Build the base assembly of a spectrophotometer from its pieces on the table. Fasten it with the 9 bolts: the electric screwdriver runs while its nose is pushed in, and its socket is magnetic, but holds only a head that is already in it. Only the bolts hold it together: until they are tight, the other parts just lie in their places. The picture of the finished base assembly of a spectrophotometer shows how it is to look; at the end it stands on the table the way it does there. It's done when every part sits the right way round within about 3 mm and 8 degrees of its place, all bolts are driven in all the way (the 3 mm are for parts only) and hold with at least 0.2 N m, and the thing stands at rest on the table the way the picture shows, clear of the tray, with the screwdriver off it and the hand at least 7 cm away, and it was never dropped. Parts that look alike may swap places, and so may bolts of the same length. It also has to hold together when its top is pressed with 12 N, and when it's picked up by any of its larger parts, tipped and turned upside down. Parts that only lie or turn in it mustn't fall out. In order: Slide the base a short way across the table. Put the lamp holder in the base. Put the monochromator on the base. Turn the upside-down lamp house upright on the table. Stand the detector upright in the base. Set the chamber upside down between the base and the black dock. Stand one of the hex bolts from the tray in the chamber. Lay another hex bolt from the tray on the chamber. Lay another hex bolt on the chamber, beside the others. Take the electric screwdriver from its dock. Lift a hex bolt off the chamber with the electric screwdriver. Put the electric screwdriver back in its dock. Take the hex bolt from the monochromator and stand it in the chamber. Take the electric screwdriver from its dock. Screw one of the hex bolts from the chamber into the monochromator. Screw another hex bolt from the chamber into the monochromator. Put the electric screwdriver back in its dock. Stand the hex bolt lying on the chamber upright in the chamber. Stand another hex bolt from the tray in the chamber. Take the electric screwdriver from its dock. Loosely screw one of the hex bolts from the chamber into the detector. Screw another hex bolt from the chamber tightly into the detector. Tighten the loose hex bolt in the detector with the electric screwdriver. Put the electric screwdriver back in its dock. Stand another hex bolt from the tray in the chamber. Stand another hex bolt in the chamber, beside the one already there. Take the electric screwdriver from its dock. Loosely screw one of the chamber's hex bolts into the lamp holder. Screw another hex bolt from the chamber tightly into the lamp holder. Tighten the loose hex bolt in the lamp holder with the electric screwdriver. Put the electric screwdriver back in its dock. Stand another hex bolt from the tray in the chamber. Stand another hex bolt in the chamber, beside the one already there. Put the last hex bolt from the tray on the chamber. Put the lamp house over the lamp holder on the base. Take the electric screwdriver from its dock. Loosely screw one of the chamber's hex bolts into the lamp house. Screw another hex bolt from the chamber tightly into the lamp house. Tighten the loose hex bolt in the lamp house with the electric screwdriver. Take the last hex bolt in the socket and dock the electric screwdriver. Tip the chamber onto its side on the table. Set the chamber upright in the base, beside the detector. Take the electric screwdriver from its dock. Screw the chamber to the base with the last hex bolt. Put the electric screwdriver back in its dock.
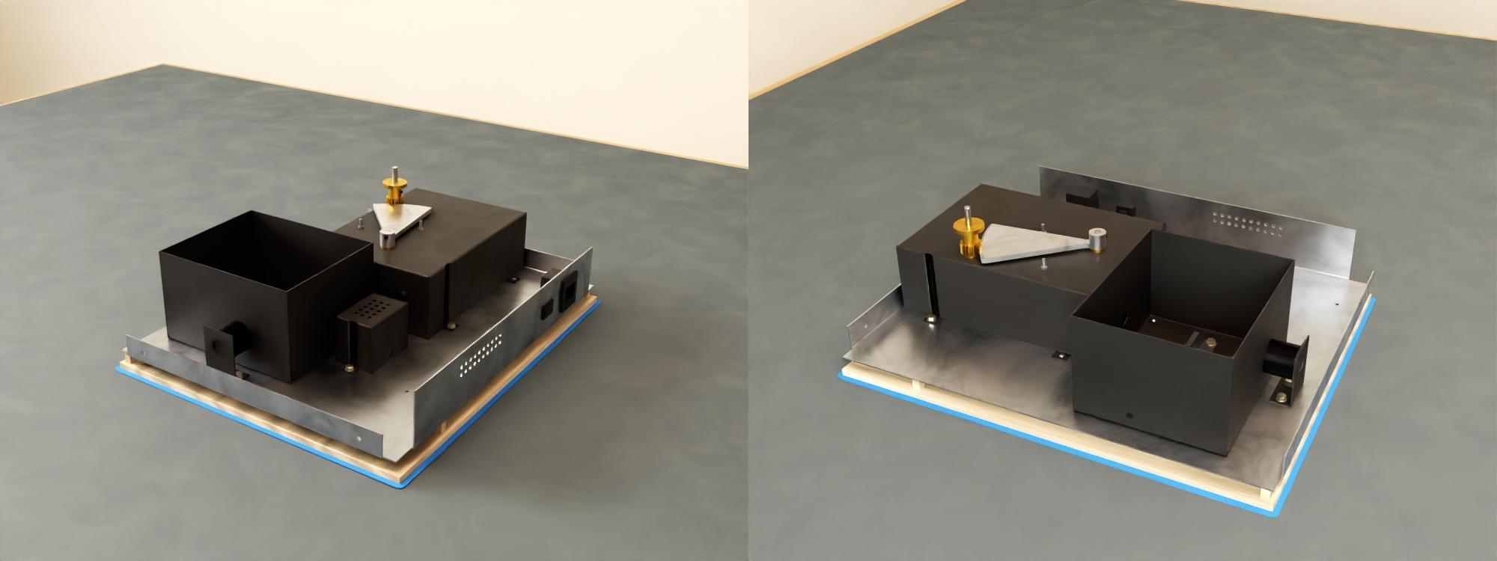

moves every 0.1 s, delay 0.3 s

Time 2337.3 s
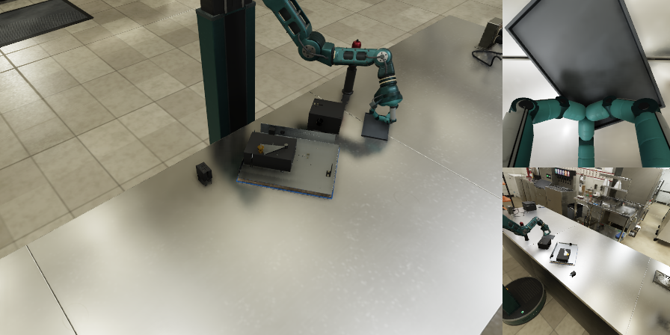C544 R629733554512599496483506598001t500491635i507504635m492505635e558677598

R497501501502500506500
R497501501502500506500
R498502501502500505500i499499500m501499500
Rt500501500i500500501m501500500
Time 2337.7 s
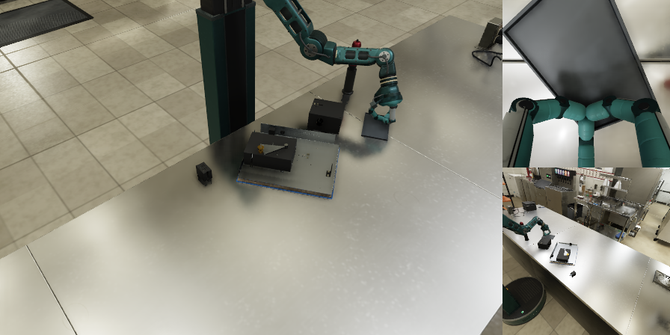C544 R628733555506600498482503598001t500491635i507504635m492505635e561674597

R500503500t500499500i501501500m499500500
Rt500498500i502501500m498501500
Rt500497500i503502500m497502500
hold
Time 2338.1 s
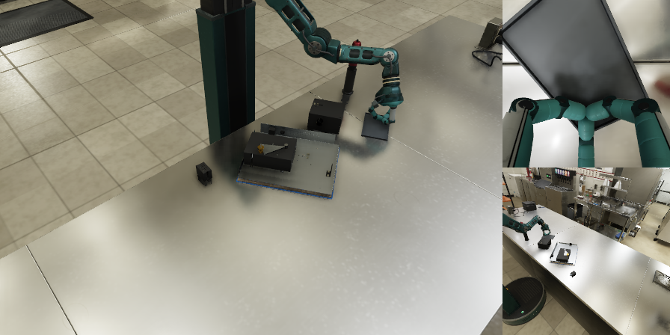C544 R627733555500600500482500598002t500490635i507504635m492505635e563672596

hold
Rt500499500i501501500m498501501
hold
Rt500499500
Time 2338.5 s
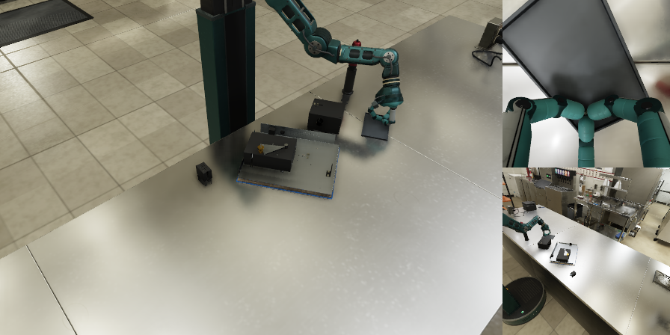C544 R627734555500600500482500598007t500488635i510506635m490506634e563672596

R500501500m499501501
R500502500
hold
Rm499501502
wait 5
Rt500501502i500500502
Rt500502500i497498499m503498499
Rt500505497i493496495m508496495
Rt500507495i490494492m511494492
Rt500504497i494497496m506496496
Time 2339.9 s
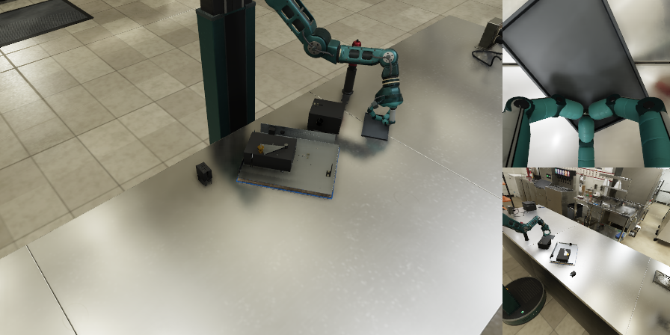C544 R627734555501600500482500598008t500487636i511506636m489506636e563672596

Rt500501500i498499499m503499499
R500501500i497498499m503498499
Rt500502500i496498498m504498498
hold
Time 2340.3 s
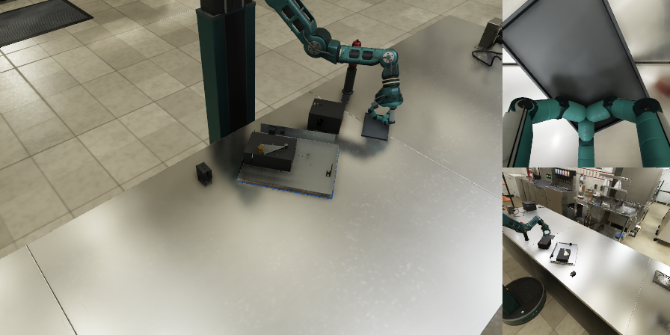C544 R627734555501600501482500598001t500491634i508504634m492505634e563672596

Rm505497498
Rt500503498i495497497m506497497
Rt500504498m506496496
Ri494496496
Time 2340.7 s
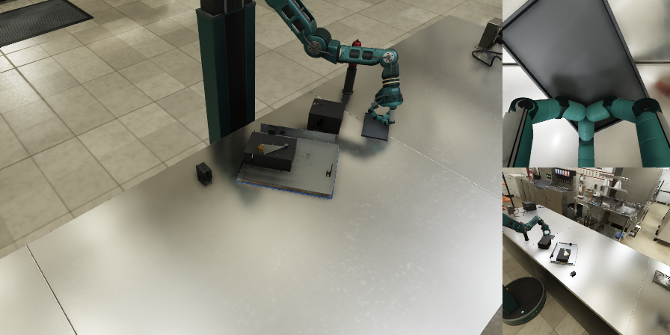C544 R627734555500600501482500598001t500491635i508504634m492505634e563672596

Rm507496495
Rm508496495
Rt500505497i493496495m508495494
Ri492495494m509495493
Rm510495493
Rt500506496i491495493m510494492
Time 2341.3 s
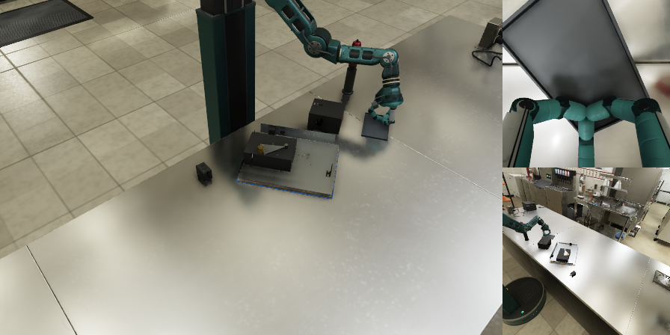C544 R627734555500600500482500598001t500491635i508504635m492504635e563672596

Ri490494492m511494491
Rm512494491
Rt500507495i489494491m512493490
Ri488493491m513493490
Rt500508495
Rm512493490
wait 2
Rm513493489
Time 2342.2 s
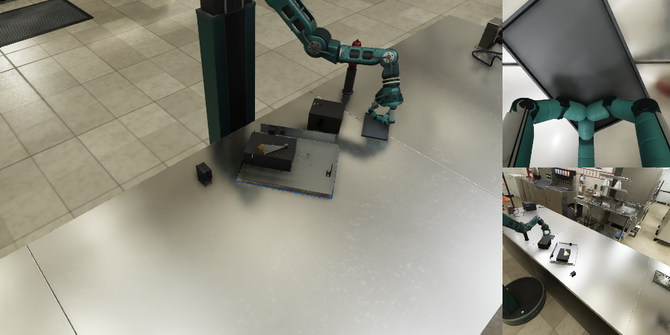C544 R627734555500600500482500598001t500491635i507504635m493504635e563672596

Rm512493489
hold
hold
hold
hold
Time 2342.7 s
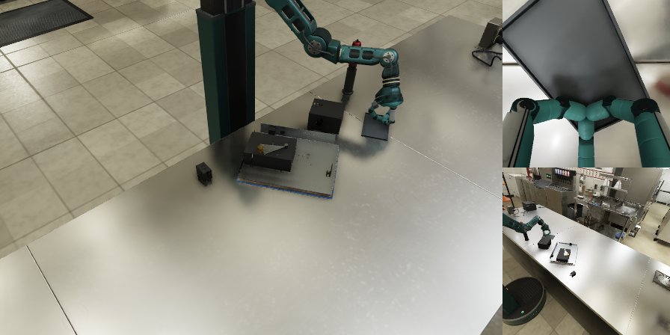C544 R627734555500600500482500598001t500491635i507504635m493504635e563672596

hold
Ri489494490
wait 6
Rm513493489
Rm513493489
Rm513493489
Rm513493489
Rm513493489
Rm513493489
Rm513493489
Rm513493489
Rm513493489
Ri488494491m513493489
Ri488494491m513493489
Ri488494491m513493489
Ri488495491m513493489
Ri488495491m513493489
Ri488495491m513493489
Ri488495491m513493489
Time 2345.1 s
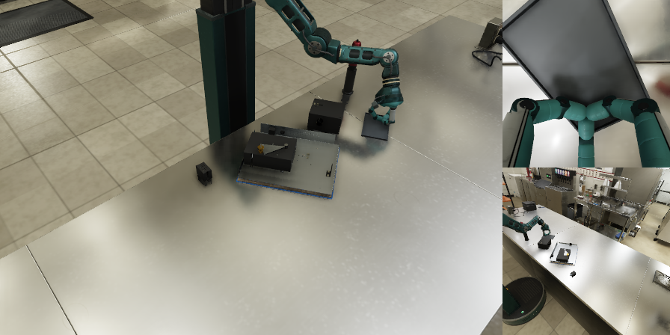C544 R627734555500600500482500598001t500491635i507504635m493504635e563672596

Ri488495491m513493489
Ri488495491m513493489
Ri488495491
Ri488495491
Ri488495491
Ri488495491m513493488
Ri488495491m513493488
Ri488495491m513493488
Ri488495491m513493488
Ri488495491m513493488
Ri488495491m513493488
Ri488495491m513493488
Ri488495491m513493488
Ri488495491m513493488
Ri488495491m513493488
Ri488495491m513493488
Ri488495491m513493488
Ri488495491m513493488
Ri488495491m513493488
Ri488495491m513493488
Ri488495491m513493488
Rt500507495i488495491m513493488
Ri488495491m513493488
Ri488495491m513493488
Ri488495491m513493488
Ri488495491m513493488
Ri488495491m513493488
Ri488496491m514493488
Ri488496491m514493488
Ri488496491m514494488
Ri488496491m514494488
Ri488496491m514494488
Ri488496491m514494487
Ri488496491m514494487
Ri488496491m514494487
Ri488496491m514494487
Ri488496491m514494487
Ri488496491m514494487
R499498500i488496491m514494487
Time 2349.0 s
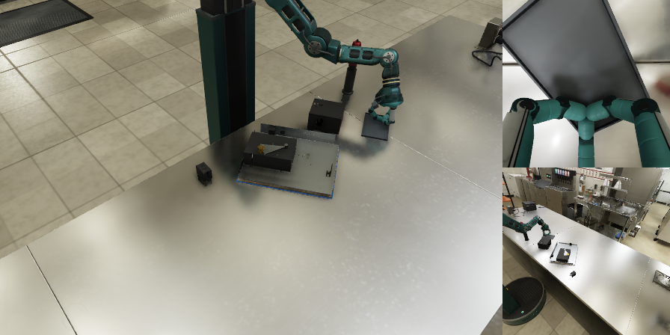C544 R627734555500600500482500598001t500491635i507504635m493504635e563672596

R499493500i488496491m514494487
R500485500500502499500i488496491m514494487
R500478500501505498500i488496491m514494487
R498479499504513495500i488496491m514494487
R496486499508523491500i488496491m514494487
R494492499510529489500i488496491m514494487
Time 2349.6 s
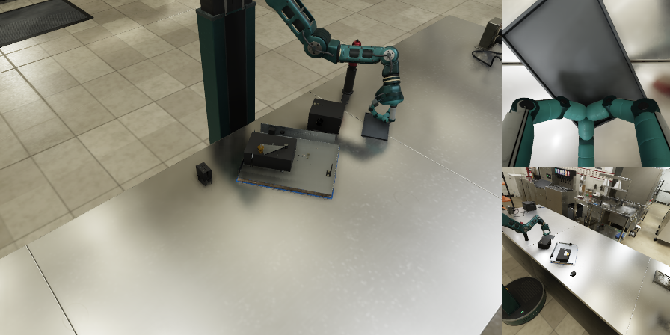C544 R627730555501600501484500599001t500491635i507504635m493504635e562673596

R494493499510531488500i488496491m514494487
R494493500510531488500i488496491m514494487
R494493500510531488500i488496491m514494487
R494493500510530488500i488496491m514494487
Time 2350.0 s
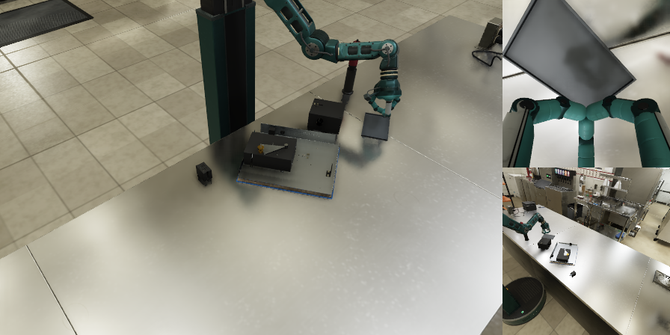C544 R626724555517598508518489598001t500491635i507504635m493504635e559675594

R494493499510530488500i488496491m514494487
R494494500511530488500i488496491m514494487
R494495500511530487500i488496491m514494487
R494496500510530487500i488496491m514494487
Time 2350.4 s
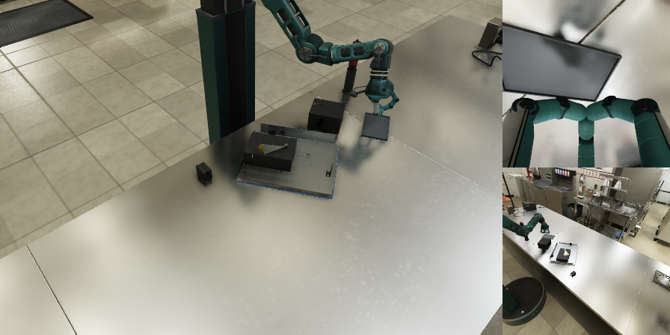C544 R624720555540591509555469577001t500491635i507504635m493504635e553679594

R494496500510530487500i488496491m514494487
R493496500510530486500i488496491m514494487
R493497500511530486500i488496491m514494487
R492497500511530487500i488496491m514494487
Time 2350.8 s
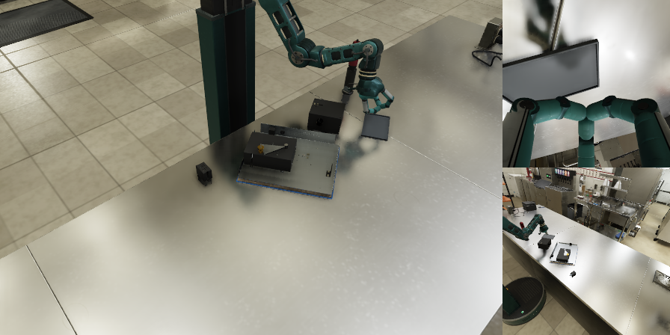C544 R622718555559581499574447541001t500491635i507504635m493504635e546683595

R491496500511530487500i488496491m514494487
R490496500511530488500i488496491m514494487
R489496500512531489500i488496491m514494487
R487495501513531490500i488496491m514494487
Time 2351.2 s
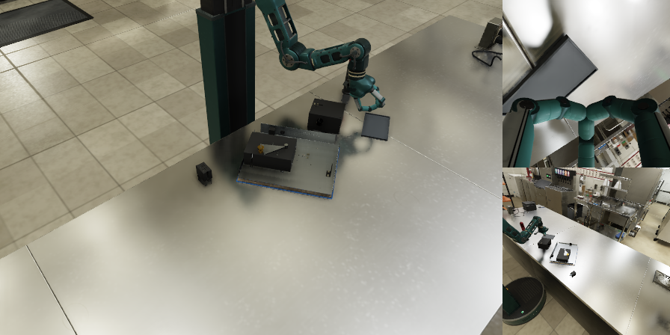C544 R619716555570569480570429498001t500491635i507504635m493504635e538688599

R485495502514530490500i488496491m514494487
R483494501515530491500i488497491m514494487
R482494500516530491500i488497491m514494487
R482494501516530492500i488497492m514494487
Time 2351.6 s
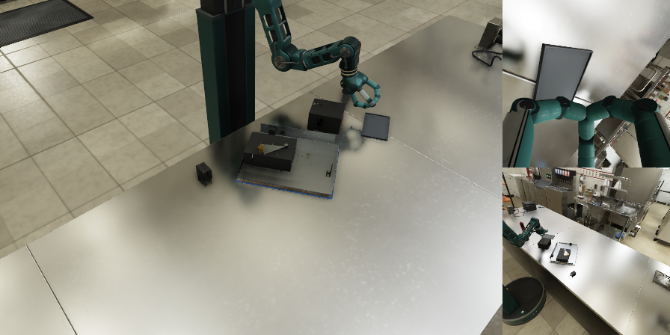C544 R614714555567563460547423457000t500491635i507504635m493504635e532691603

R482494501516530492500i488497492m514494487
R481494501516529492500i488497492m514494487
R480494500516529493500i488497491m514494487
R480495500517529493500i488497491m514494487
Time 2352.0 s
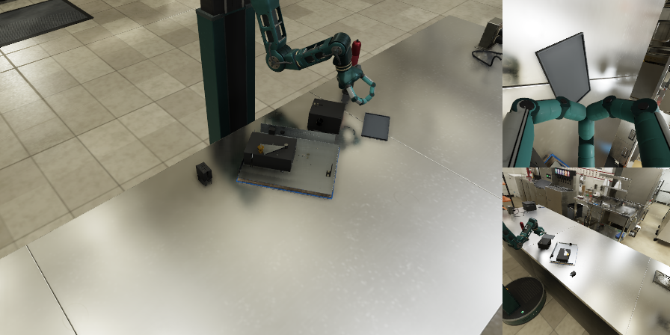C544 R606711555554565447510433427000t500491635i507504635m493504635e527692605

R480495500517529492500i488497491m514494487
R480496501517529492500i488497492m514494487
R481497501518529493500i488497492m514494487
R481498500518529493500i488497492m514494487
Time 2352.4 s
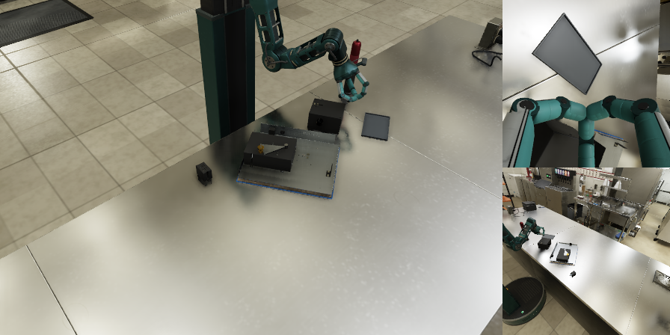C544 R597709555538573444468453417000t500491635i507504635m493504635e524693606

R480498499518529493500i488497492m514494487
R480499499518529493500i488497492m514494487
R480500499518529493500i488497492m514494487
R480501499518528493500i488497492m514494487
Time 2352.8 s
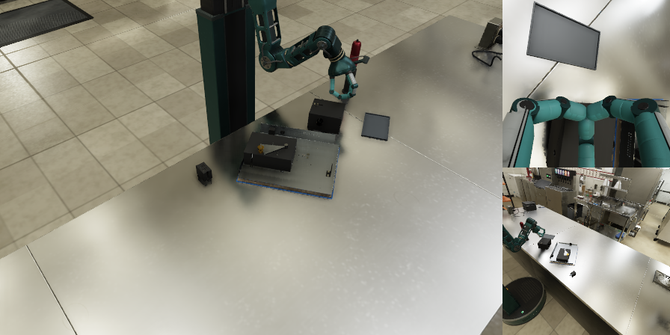C544 R588708556524584451431480431000t500491635i507504635m493504635e520694607

R480502500518528492500i488497491m514494487
R480504500518529492500i488497492m513494488
R480505500518529492500t500506497i490498493m512495489
R481506500517527492500t500505498i492498495m508495494
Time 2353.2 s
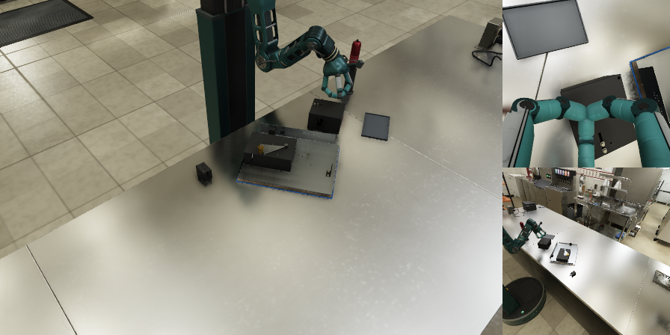C544 R579708556517593467407504464000t500492634i506504635m494503634e516695609

R482508499515526492500t500502499i495500497m505497496
R486508499513522494500t500500501i497501499m504498497
R489506500510516496500t500499501i499501499m502499498
R494504500505509498500i498501499
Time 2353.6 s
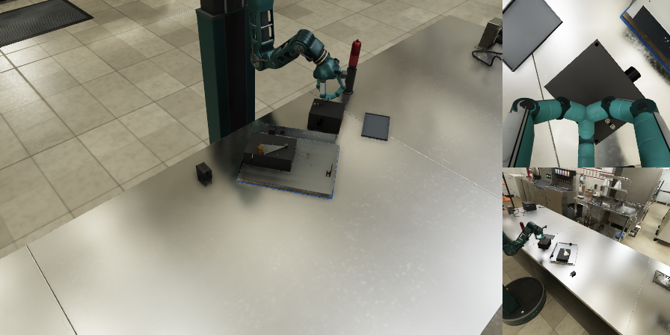C544 R571710557519597485403521508000t500492635i506504635m495503634e511695613

R498502500501504499500i498501498
Ri498501499
Rt500501500i498500499
Ri498500498m500500499
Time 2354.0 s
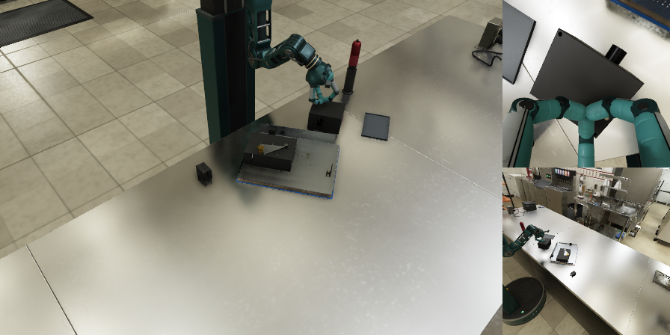C544 R567713557523597492408524531000t500491635i507504636m495503634e509695616

Ri498500498
Rt500502500i497499498m502499499
Ri497499498
Ri497499499
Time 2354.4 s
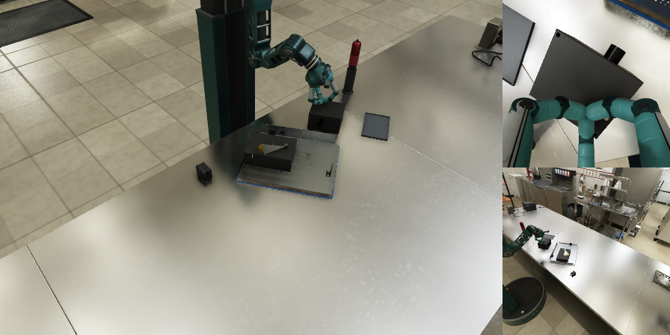C544 R567713557523597492408524531000t500491635i507504636m494503634e509695616

Ri496499498
Ri496499498
Ri496499497
R500500500501500500500t500502499i496499497
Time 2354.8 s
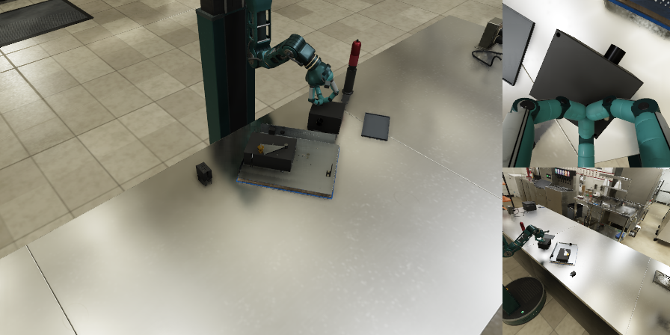C544 R567713557523597492408524531000t500491636i507504636m494503635e509695616

Ri496499497
Ri496499497
Ri496499497
Ri496500497m504498497
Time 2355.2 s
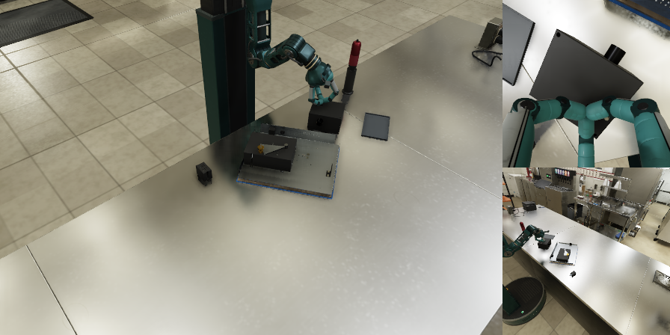C544 R567713557523597492408524531000t500491636i507504636m494503635e509695616

Ri496499497
R503498498500500502500i496499497m502499498
R507495495502500506500i496499497
R513495491503500510500i496499497
R517497488504500513500i496499497
R517501489504500513500i496499497
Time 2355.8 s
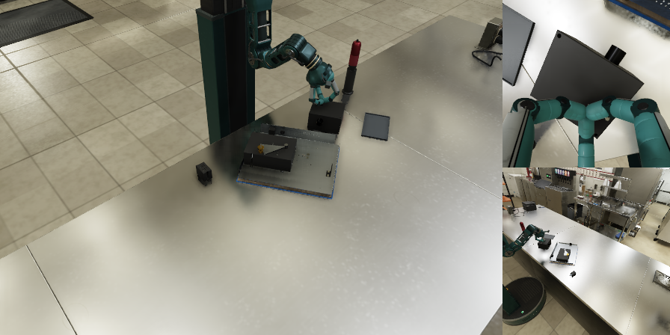C544 R568712556519598494407520532000t500491636i507504636m494503635e512695612

R514505492503500510500i496499497
R508504495502500506500i496499497
Ri496499497
R500500500i496499497
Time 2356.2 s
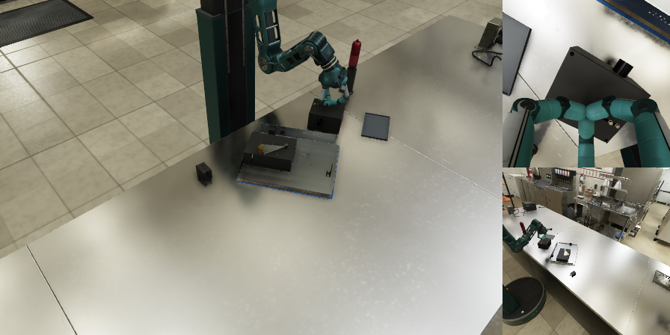C544 R574712552502600500405502532000t500491636i507504636m494503635e522692600

Ri496499497
Ri496499497
R500501500i496499497
R500504500i496499497
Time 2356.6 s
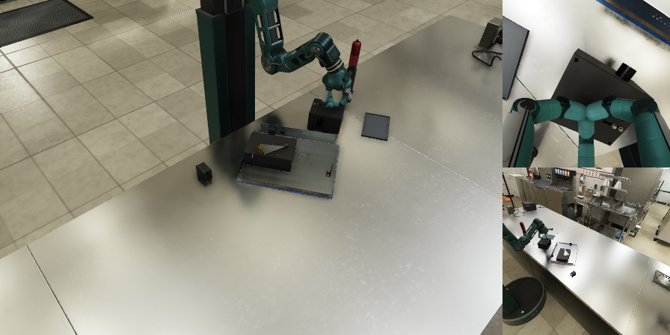C544 R575713551500600500405500532000t500491636i507504636m494503635e524692599

R500506500i496499497
R500506500i496499497
R500505500i496499497
R500505500i496499497
R500505500i496499497
